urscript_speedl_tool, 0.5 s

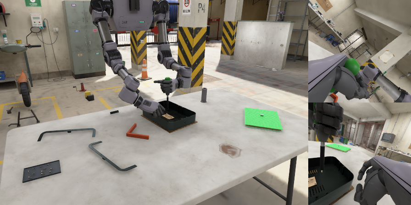R 21 536 1157, 38 88 28, 88 -25 -39, 1, tips 16 35 108, 22 58 109, 5 44 74, -11 40 66, -27 38 59. L 14 372 1264, -99 -4 -11, -11 8 99, 6, tips 16 -17 127, 19 -33 115, 5 -43 77, -11 -39 75, -26 -36 72. Base. Camera 641, 0 37 93, 100 1 0

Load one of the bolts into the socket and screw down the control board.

speedl(in_tool([0.000, 0.000, 0.000, 0.00, 0.00, 0.00]), a=5) # right
rq_move(251) # right
set_thumb([0.000, 0.000, 0.000]) # right
set_index([0.000, 0.000, 0.000]) # right
set_middle([0.000, 0.000, 0.000]) # right
set_ring([0.000, 0.000, 0.000]) # right
set_little([0.000, 0.000, 0.000]) # right
speedl(in_tool([0.000, 0.000, 0.000, 0.00, 0.00, 0.00]), a=5) # left
rq_move(255) # left
set_thumb([0.000, 0.000, 0.000]) # left
set_index([0.000, 0.000, 0.000]) # left
set_middle([0.000, 0.000, 0.000]) # left
set_ring([0.000, 0.000, 0.000]) # left
set_little([0.000, 0.000, 0.000]) # left
set_base([-0.048, 0.047, 0.000])
